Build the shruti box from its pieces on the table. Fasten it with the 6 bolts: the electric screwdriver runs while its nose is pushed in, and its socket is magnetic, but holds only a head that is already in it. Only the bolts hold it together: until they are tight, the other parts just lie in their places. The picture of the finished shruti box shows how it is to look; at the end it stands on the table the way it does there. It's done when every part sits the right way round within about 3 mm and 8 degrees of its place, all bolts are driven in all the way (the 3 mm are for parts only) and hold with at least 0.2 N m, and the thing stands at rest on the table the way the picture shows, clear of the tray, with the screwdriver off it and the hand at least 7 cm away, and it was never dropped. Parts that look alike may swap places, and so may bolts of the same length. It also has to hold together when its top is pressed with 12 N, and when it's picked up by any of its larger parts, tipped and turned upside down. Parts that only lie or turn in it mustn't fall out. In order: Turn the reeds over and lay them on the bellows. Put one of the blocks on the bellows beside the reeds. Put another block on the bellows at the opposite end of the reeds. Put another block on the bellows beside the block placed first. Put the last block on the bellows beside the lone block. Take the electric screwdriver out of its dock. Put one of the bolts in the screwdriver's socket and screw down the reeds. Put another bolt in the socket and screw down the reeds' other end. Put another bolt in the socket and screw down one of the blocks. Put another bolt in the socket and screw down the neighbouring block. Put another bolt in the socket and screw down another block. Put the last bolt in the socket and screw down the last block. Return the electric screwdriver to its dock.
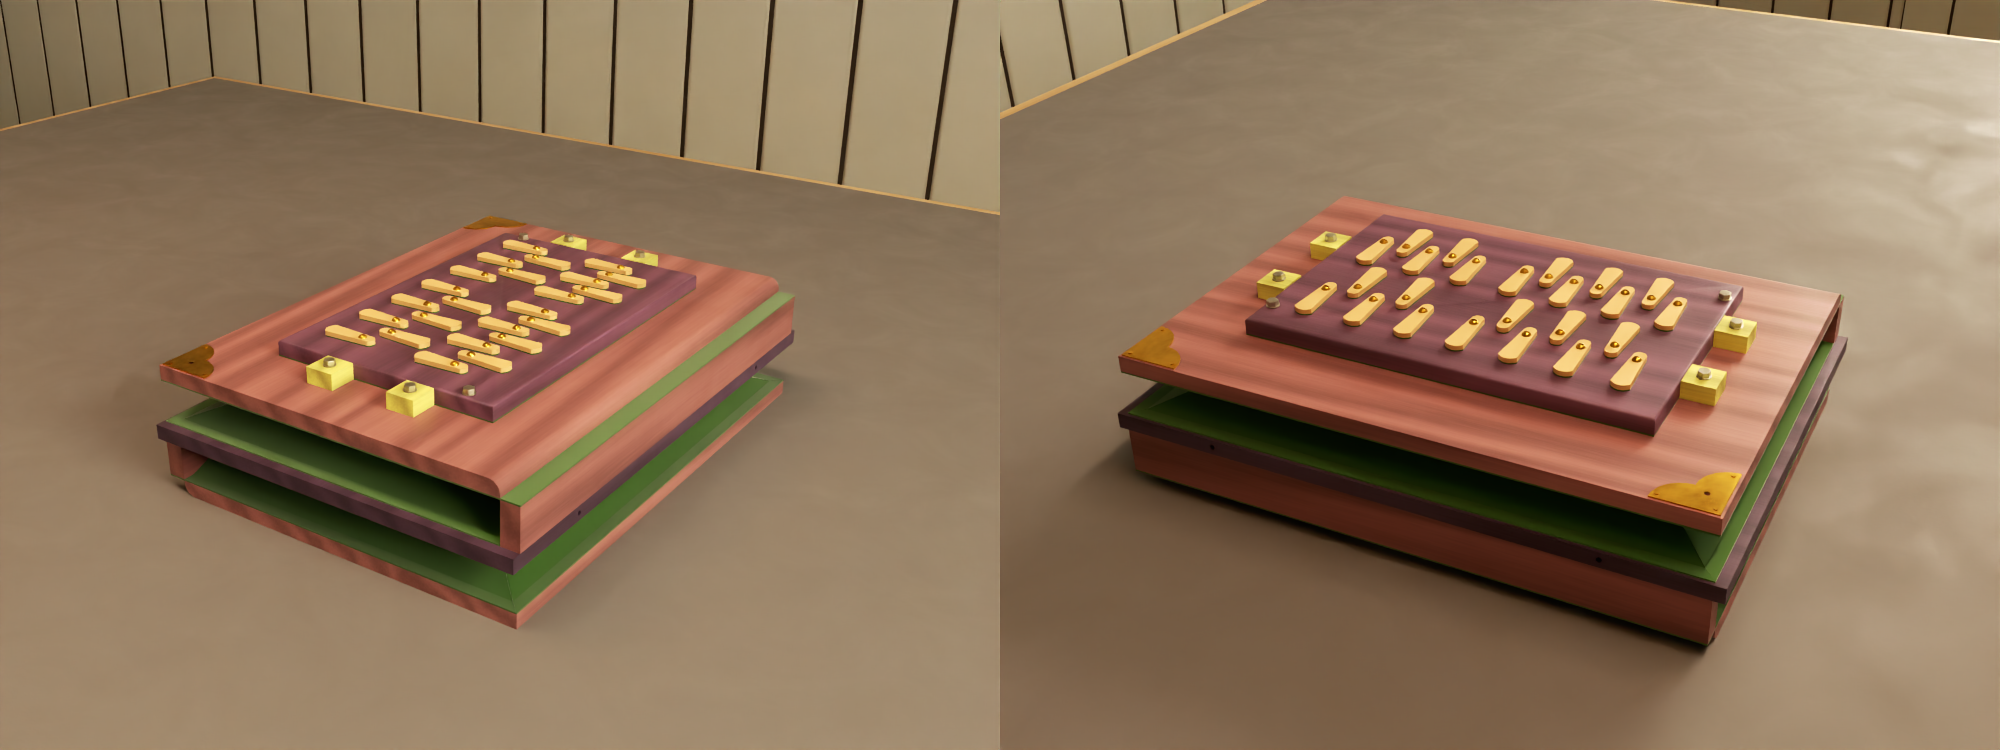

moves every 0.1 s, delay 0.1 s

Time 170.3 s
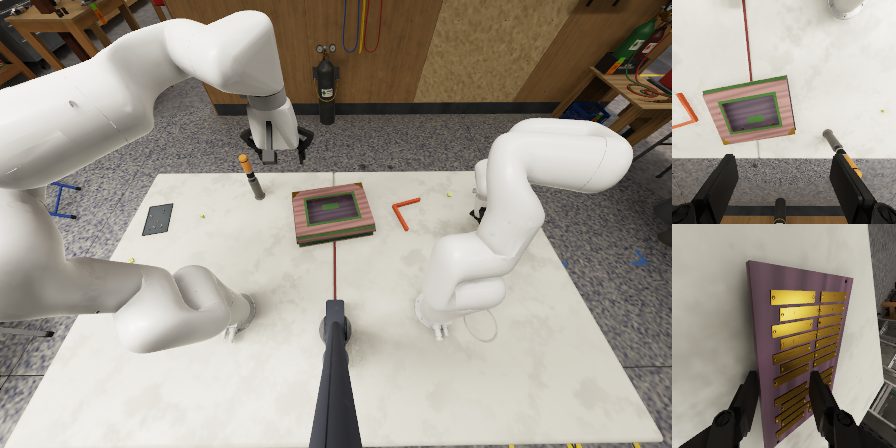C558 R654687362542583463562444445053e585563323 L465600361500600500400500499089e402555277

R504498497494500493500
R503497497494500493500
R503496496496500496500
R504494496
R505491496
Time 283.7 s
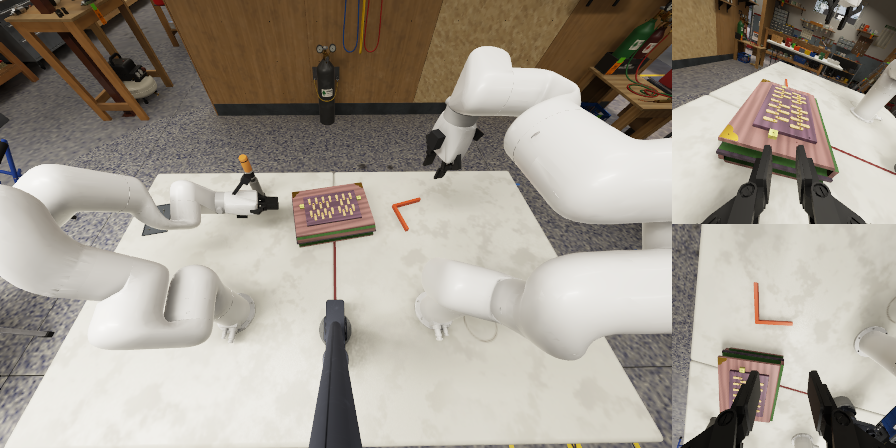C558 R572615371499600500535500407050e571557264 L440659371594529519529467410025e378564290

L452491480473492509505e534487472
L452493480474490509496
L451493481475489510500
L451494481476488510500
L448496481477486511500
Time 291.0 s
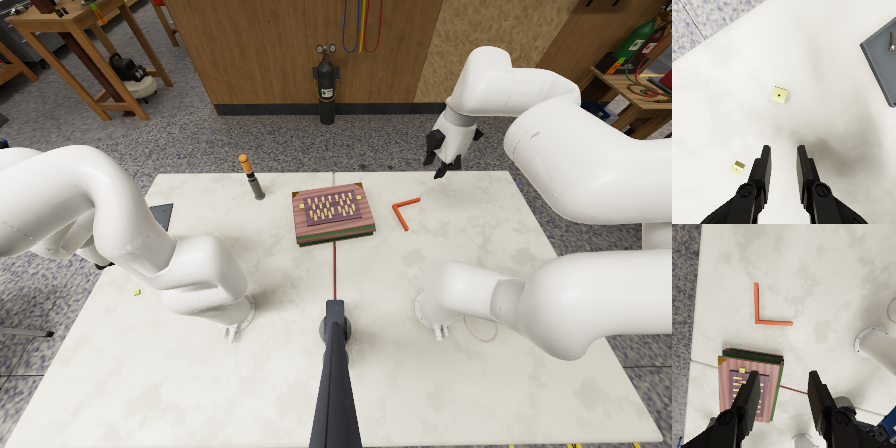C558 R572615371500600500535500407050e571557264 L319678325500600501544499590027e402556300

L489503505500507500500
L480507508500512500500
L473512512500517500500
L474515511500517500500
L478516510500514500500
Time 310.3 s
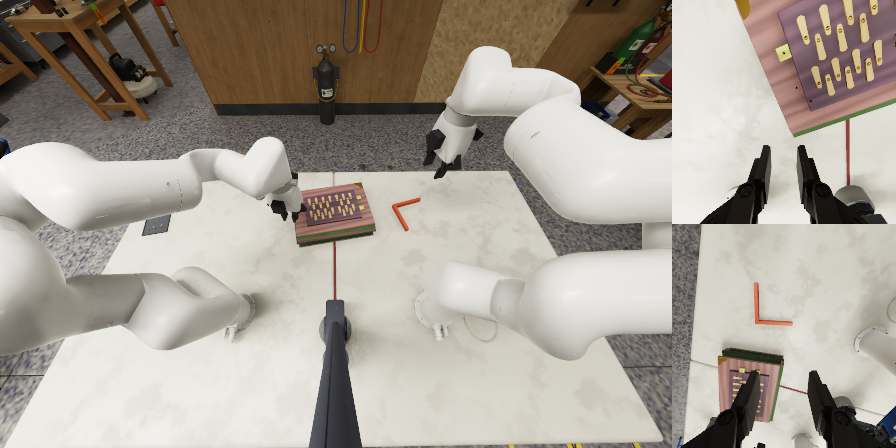C558 R572615371499600500535500407050e571557264 L458653352501600500599499486027e407555268

L452500482500475501500e486518459
L452502482500475501500
L451503482499475501500
L450504482499475500500
L452504482500476501500
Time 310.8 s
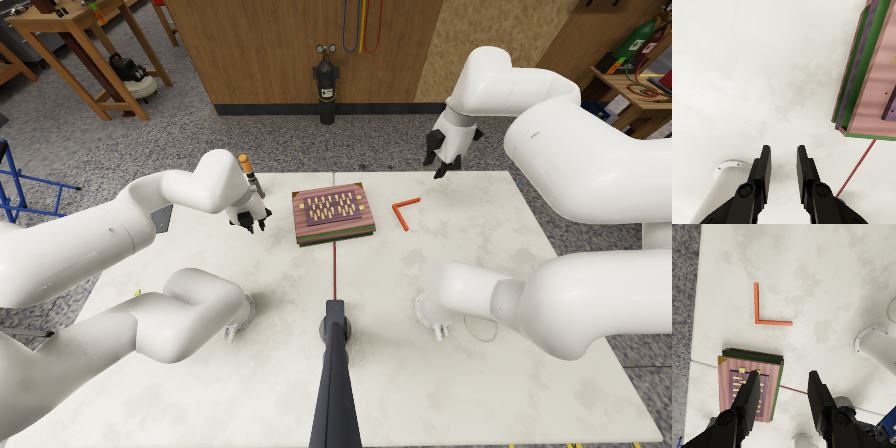C558 R572615371499600500535500407050e571557264 L431654342501600500594499533027e401566244

L452506482500475501500
L452507482499475501500
L452507481499476501500
L452507482500476501500
L452509482500476501500
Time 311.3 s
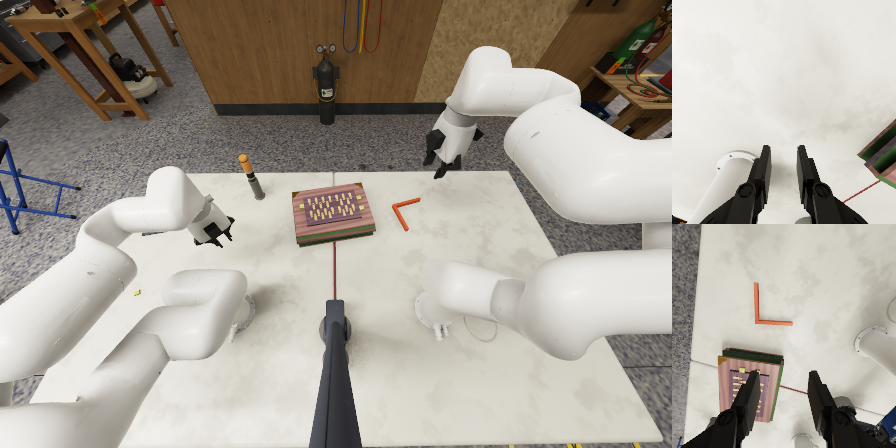C558 R572615371499600500535500407050e571557264 L405658332502600500569498572027e414579227

L452511483499475502500e534497506
L453512483499476502500
L452513482500476501500
L452513482500476501500
L451513482500475502500
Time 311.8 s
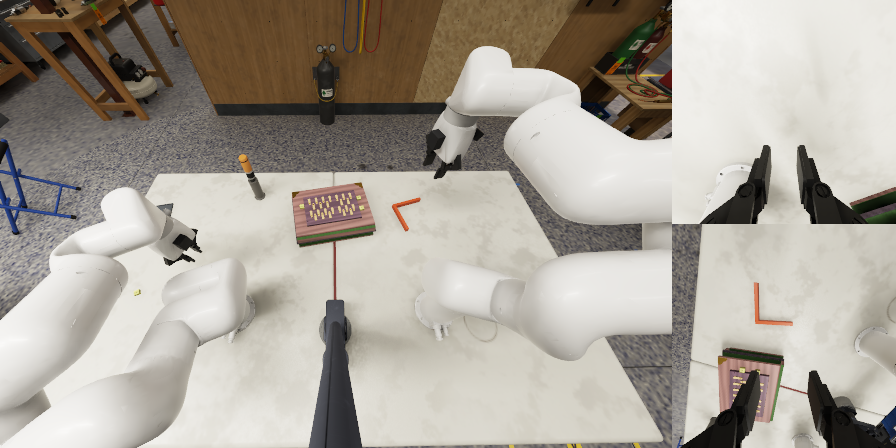C558 R572615371500600500535500407050e571557264 L380664322502600501530499596027e431577232

L451513482500475502500
L450513482499475502500
L451513482499476502500
L451513482500477501500
L453512483500478501500
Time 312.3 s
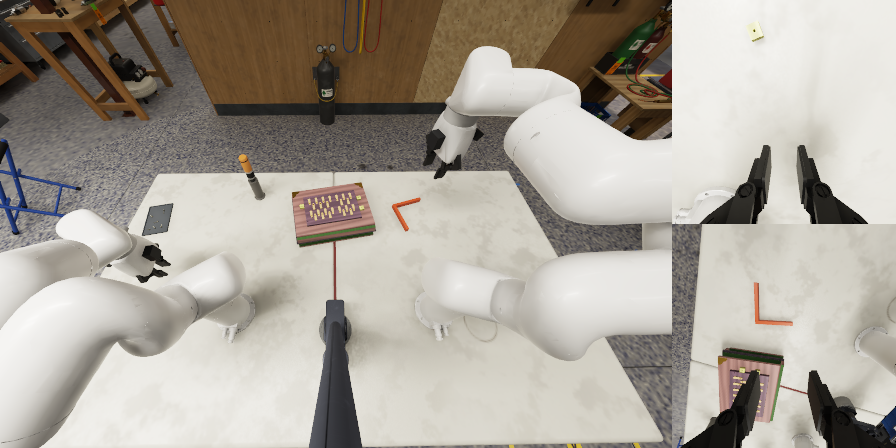C558 R572615371500600500535500407050e571557264 L355672312502600500484500599027e428561253

L458510485500480502500
L468509488499484502500
L480507493499491502500
L490505498500497501500
L496504500500499501500
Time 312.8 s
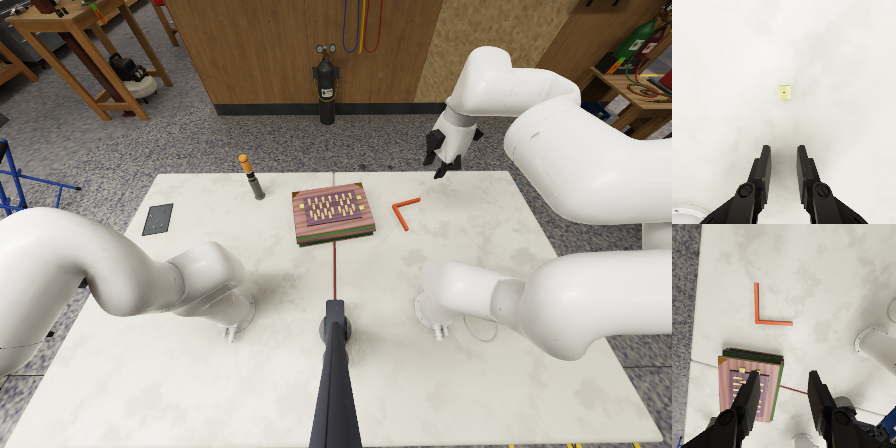C558 R572615371500600500535500407050e571557264 L338677306501600500457500590027e416554269

L498503501
hold
hold
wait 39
L498501499
L494503497
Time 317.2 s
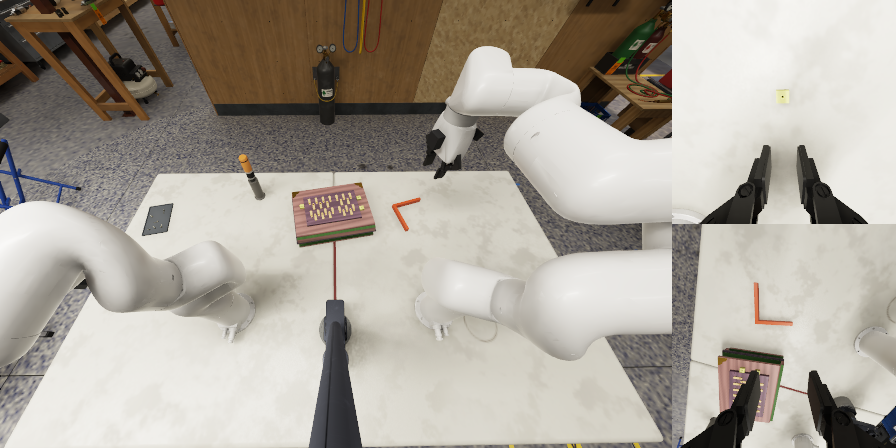C558 R572615371500600500535500407050e571557264 L338678306500600500456500590027e414554271

L489507494
L483512491500499500500
L481516490
L483517491500499500500
L488515494
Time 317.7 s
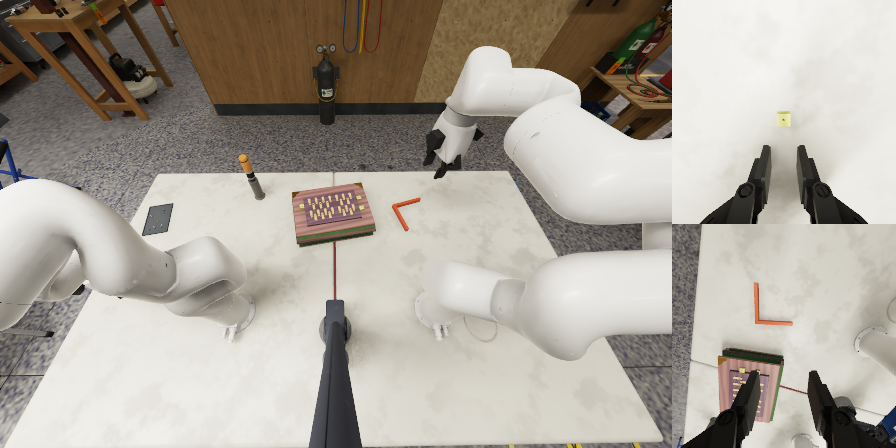C558 R572615371500600500536500407050e571557264 L331683303500600500456500590027e407554281

L494513497
L498511499
L500510500
L500507500
hold
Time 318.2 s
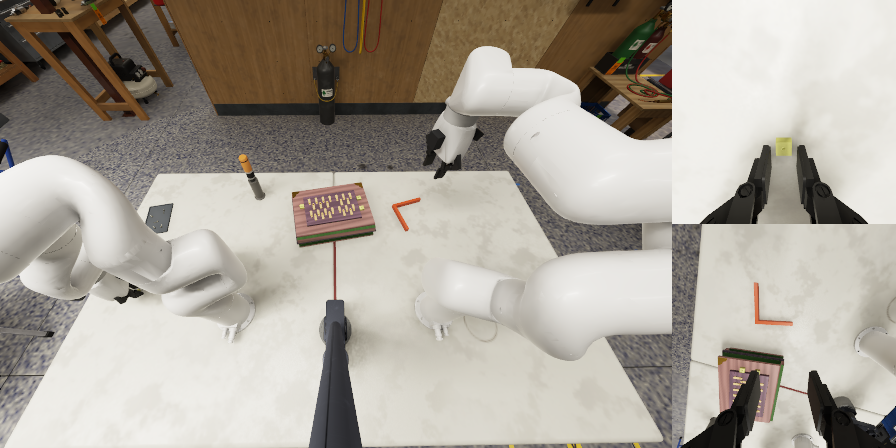C558 R572615371500600500535500407050e571557264 L328689301500600500455500589027e400555293

L500501500
hold
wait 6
L500500500500500500473
hold
hold
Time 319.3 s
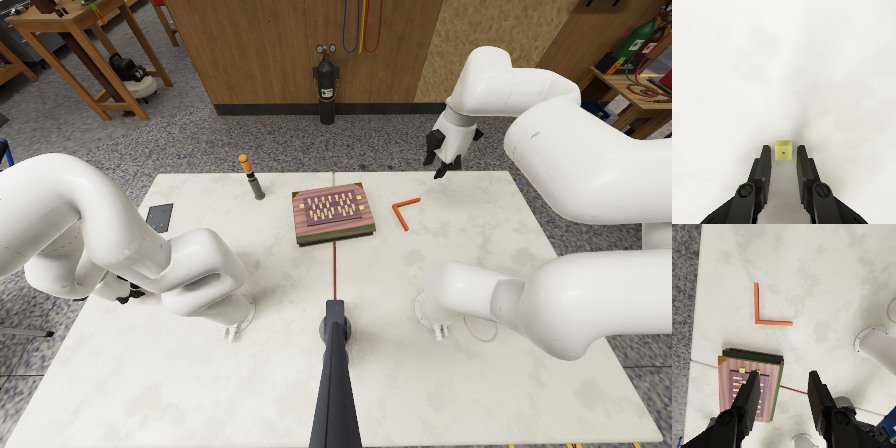C558 R572615371500600500535500407050e571557264 L328690301500600500455500589027e399556294

hold
hold
hold
hold
hold
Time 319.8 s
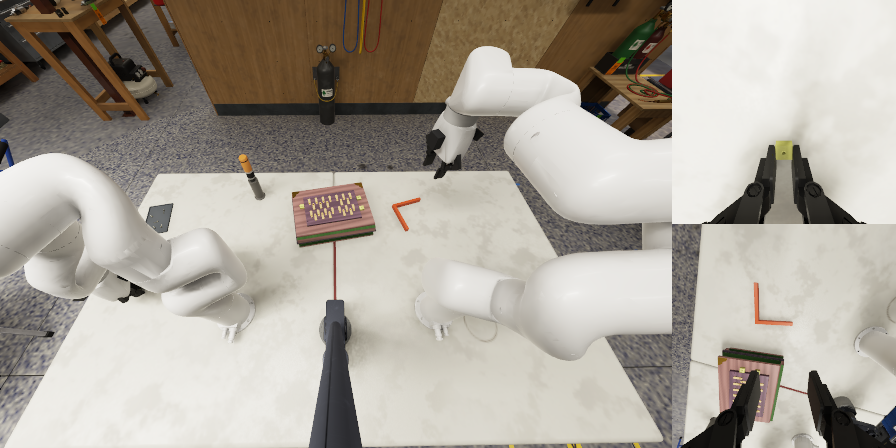C558 R572615371500600500535500407050e571557264 L328690301500600500455500589016e399556294

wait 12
L500499500
L500492500
L500484500
L500471501
L503462501500501499500
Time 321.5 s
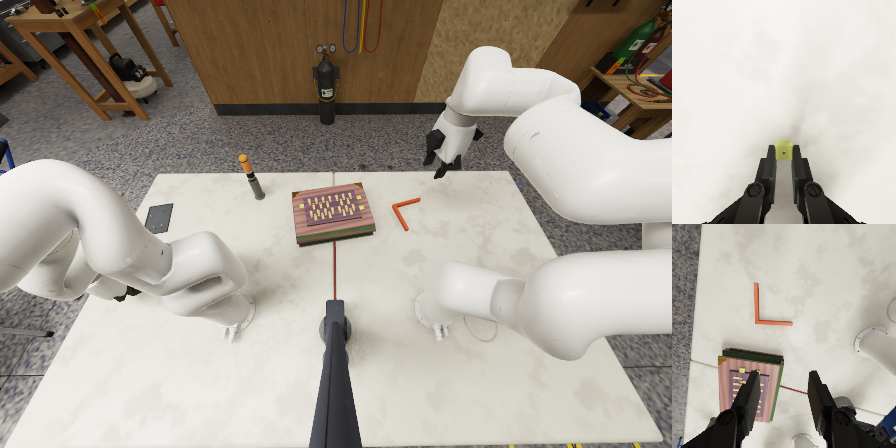C558 R572615371500600500535500407050e571557264 L328686301500600500455500589016e402555289

L510458504500508499500
L521460510500516499500e536508443
L533470515500523500500
L542483520499529499500
L546490522499533499500
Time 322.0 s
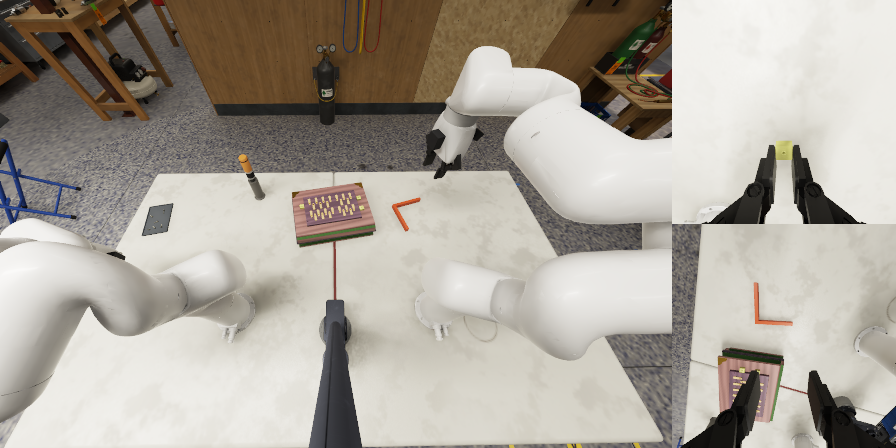C558 R572615371500600500536500407050e571557264 L339667306499600501481499598016e419557260

L546491523500533499500
L547491523500533499500
L546491522499533499500
L547491523500534499500
L548492523500534499500
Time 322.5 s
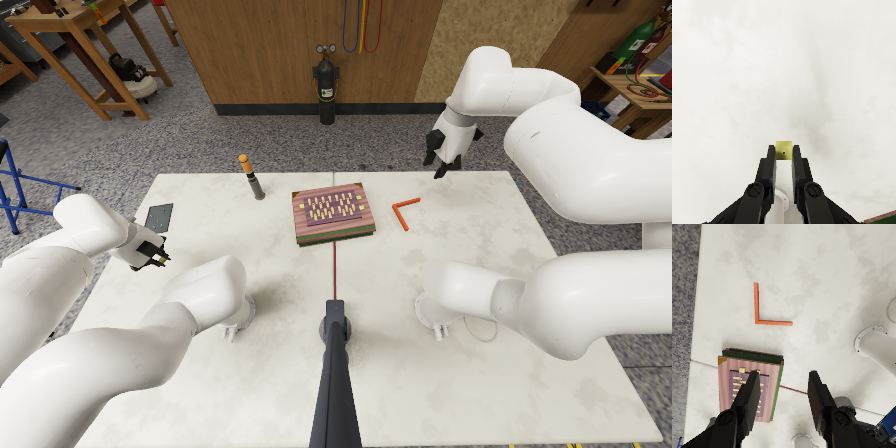C558 R572615371500600500535500407050e571557264 L363662319499600500541500591016e429568242

L547494522500533499500e481518476
L548495522500534498500
L547496522500533498500
L547498522500533499500
L548499523500534499500
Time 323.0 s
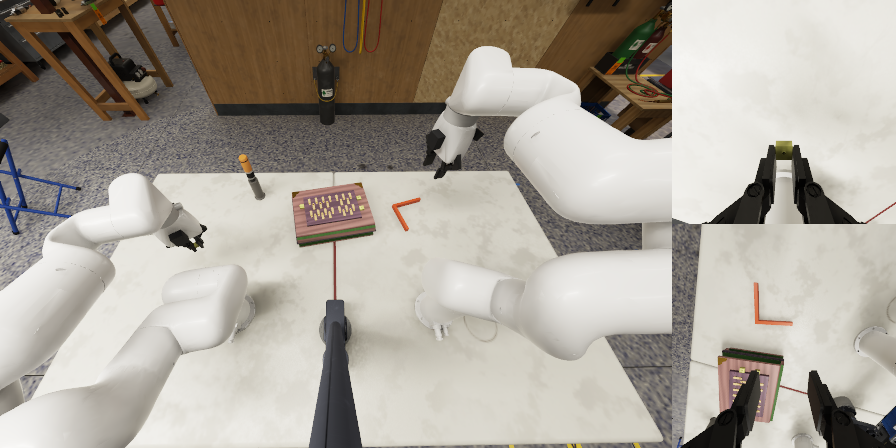C558 R572615371500600500535500407050e571557264 L388659330500600500586500550016e419577229

L547499522500534499500
L547499522500534499500
L546500522500533499500
L547502522500533499500e472478537
L548504523500534499500
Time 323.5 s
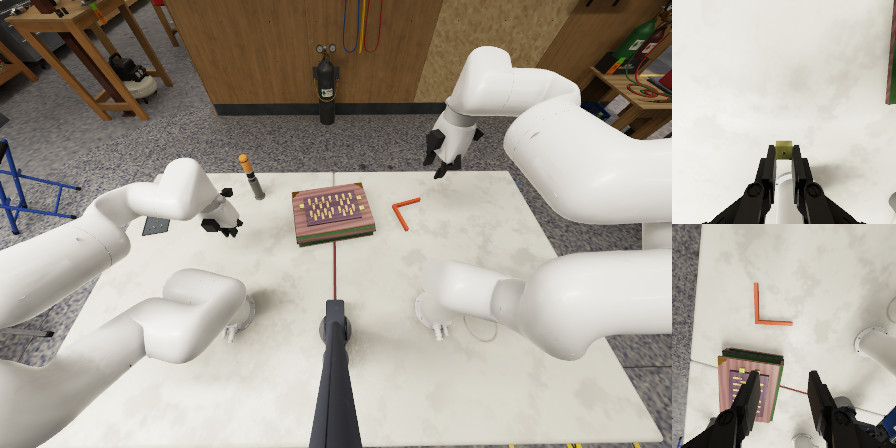C558 R572615371500600500535500407050e571557264 L413658342499600500599501490016e401571238

L547505522500533499500
L548505523500534499500
L547506522500533499500
L548507522500534499500
L547507522500534498500
